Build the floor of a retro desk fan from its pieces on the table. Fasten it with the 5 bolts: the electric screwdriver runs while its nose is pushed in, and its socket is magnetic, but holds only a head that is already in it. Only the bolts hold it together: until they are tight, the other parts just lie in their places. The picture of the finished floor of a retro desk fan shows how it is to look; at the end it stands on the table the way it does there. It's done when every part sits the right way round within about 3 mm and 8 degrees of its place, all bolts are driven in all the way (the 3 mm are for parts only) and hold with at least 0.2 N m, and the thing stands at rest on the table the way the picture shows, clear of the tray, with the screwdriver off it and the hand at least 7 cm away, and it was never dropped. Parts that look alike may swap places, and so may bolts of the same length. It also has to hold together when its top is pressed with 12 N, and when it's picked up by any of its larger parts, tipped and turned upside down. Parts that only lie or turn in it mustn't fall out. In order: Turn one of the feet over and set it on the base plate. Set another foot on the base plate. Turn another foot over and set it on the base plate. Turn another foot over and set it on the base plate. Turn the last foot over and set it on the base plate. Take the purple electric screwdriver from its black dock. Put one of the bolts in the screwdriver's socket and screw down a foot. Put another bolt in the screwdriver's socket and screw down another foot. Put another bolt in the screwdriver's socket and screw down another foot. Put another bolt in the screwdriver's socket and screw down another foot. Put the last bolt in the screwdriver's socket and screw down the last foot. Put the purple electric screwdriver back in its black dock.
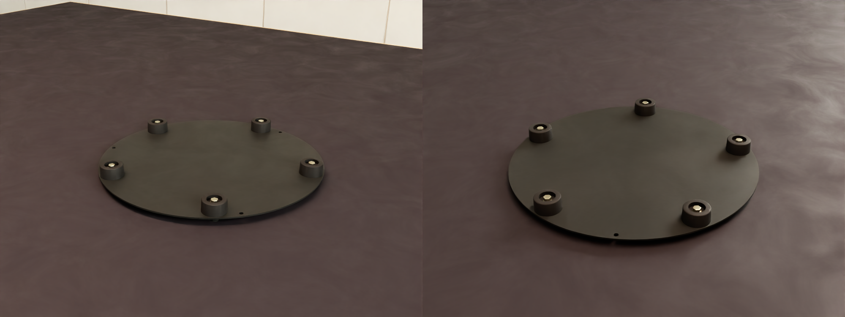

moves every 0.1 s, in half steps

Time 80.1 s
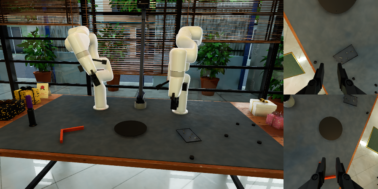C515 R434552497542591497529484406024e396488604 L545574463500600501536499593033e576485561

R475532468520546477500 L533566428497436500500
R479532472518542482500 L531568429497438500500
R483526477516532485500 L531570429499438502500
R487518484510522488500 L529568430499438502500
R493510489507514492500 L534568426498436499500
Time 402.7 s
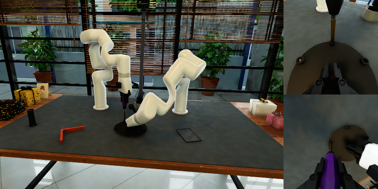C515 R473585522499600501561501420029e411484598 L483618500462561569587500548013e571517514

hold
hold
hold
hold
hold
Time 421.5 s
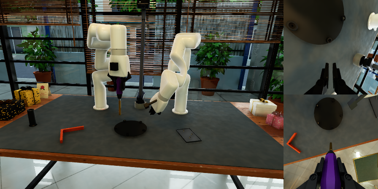C515 R473547461499600501592501460029e434494560 L520602515465582546451442565009e575485562

R539488486 L543496500510446464500
R528490489500498500500 L539498497511446465500
R516494493500498500500 L542498494510444467500
R505496494 L542500494510444467500
L539498491510442469500
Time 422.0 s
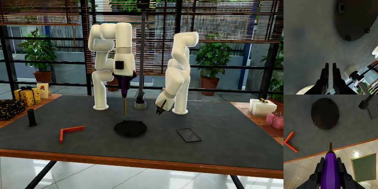C515 R478545459499600501592501461029e437498555 L531602514470588537411460522009e575484573

L540502490509442471500
L539500486509442471500
L537500484509440474500
L537500482506440474500
L537502482506440474500
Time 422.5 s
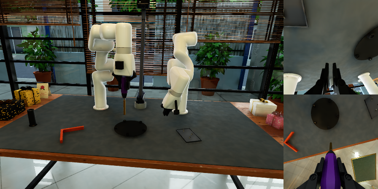C515 R478545459499600501592501461029e437498555 L542602510474592529407485466009e574484578

L535502480505438475500
L535502480505440478500
L534502479504440480500
L534502476503438479500
L533504473501438480500
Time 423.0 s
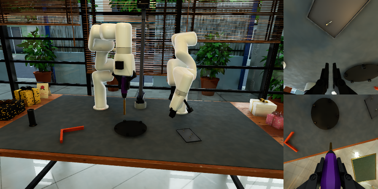C515 R478545459499600501592501461029e437498555 L552602504479596519441503419009e572485580

L533504470503438481500
L530504471503438481500
L529504467500438482500
L530506465502438483500
L531508461500436484500
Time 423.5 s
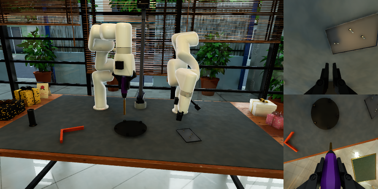C515 R478545459499600501592501461029e437498555 L560604495487599511498510401009e572484577

L529508457499436486500
L526508451498436487500
L526510446496434489500
L522514440495434490500
L522516437495436490500
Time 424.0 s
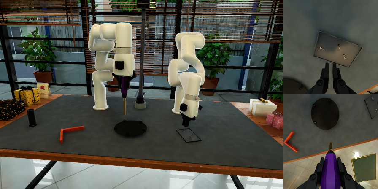C515 R478545459499600501592501461029e437498555 L567607480493600502557506418009e577485565

L519518438494442492500
L517524443494448492500
L511528465497466495500
L505530485497484497500e526512467
L498526496
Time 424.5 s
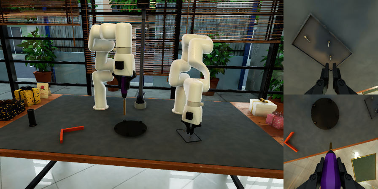C515 R478545459499600501592501461029e437498555 L570613470498600497581500441009e586488552

L499518502
hold
L502502501
hold
L500500500
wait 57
L500504500
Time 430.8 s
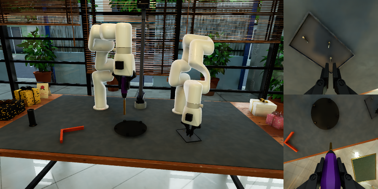C515 R478545459499600501592501461029e437498555 L570616470498600497581500441009e587488550

L500508500500498500500
L500512500
L498512499
L500512500500498500500
L501510498
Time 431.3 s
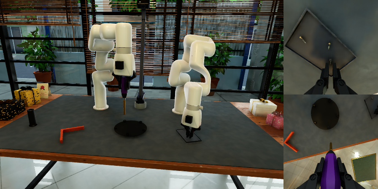C515 R478545459499600501592501461029e437498555 L570618470498600497581500442009e588489548

L500512500
L498510499
L500508500
L501504498
L500504500
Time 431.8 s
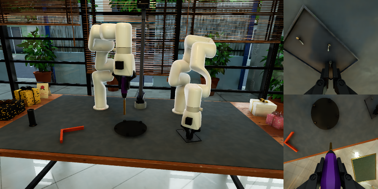C515 R478545459499600501592501461029e437498555 L570621470498600497582500442009e589490546

L498504499
L499504502
L500500500
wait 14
L499500502500500500495
L499500502500500500495
L499500502500500500491
L500500500
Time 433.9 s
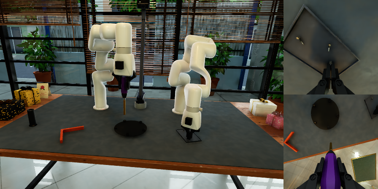C515 R478545459499600501592501461029e437498555 L570621470498600497582500442003e589490546

hold
hold
hold
hold
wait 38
L500494500
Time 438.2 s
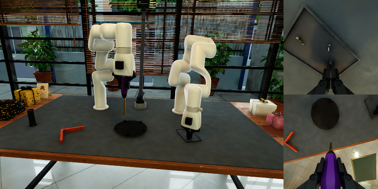C515 R478545459499600501592501461029e437498555 L570621470498600497582500442002e589490546

L498478499
L494458498500506503500
L485440495499524507500
L474424494497542513500
L464420493497552516500
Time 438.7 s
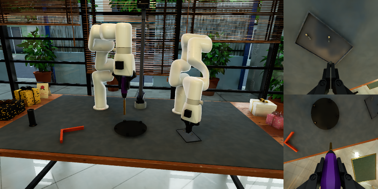C515 R478545459499600501592501461029e437498555 L567608469492600496571502429002e584487555

L461424493494556516500
L458430493490560518500
L459440496490560518500
L461454496487556518500
L460460495483556517500
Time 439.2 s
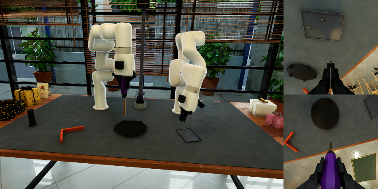C515 R478545459499600501592501461029e437498555 L556591468475597495524501403002e577485565

L458468493480556517500
L457474492479556519500
L461482496480554517500
L461484496477556517500
L463486494474554518500
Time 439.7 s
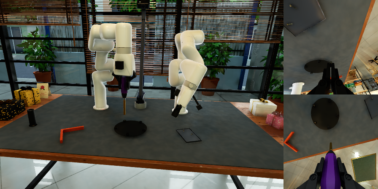C515 R478545459499600501592501461029e437498555 L545584466457590494473481406002e576485566

L466490494474552518500
L460490495472552518500
L460492495472550518500
L460494495469550518500
L460496495466550518500
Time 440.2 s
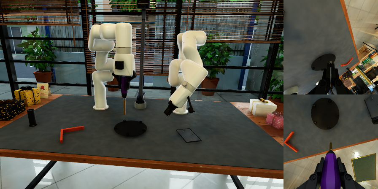C515 R478545459499600501592501461029e437498555 L534582465441581496439453437002e579485561

L459496496464548517500
L459496496464546517500
L458496493462544517500
L460498495460542519500
L459500496457542519500
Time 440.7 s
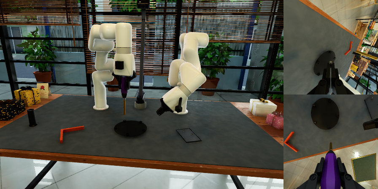C515 R478545459499600501592501461029e437498555 L523581463428569499431428487002e582487555

L459502496456540520500e523510470
L459502496456538520500
L463504494453536521500
L461506493453536521500
L461508493455534522500
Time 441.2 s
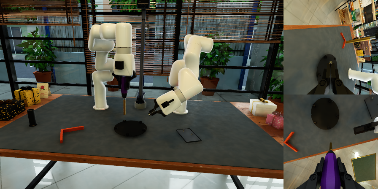C515 R478545459499600501592501461029e437498555 L513582462417556500448423537002e588490546

L461506493453532521500
L463510494452530519500
L461512496451530521500
L463516494449528522500
L461516496449526522500e531546448
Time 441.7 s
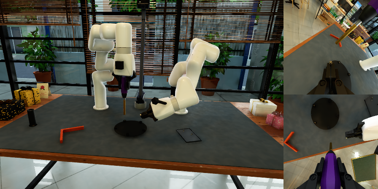C515 R478545459499600501592501461029e437498555 L502585460408538505482446582002e595499533

L459520496446524523500
L463524494448520524500
L460524497449518522500
L456520496453514521500
L452512498462512517500
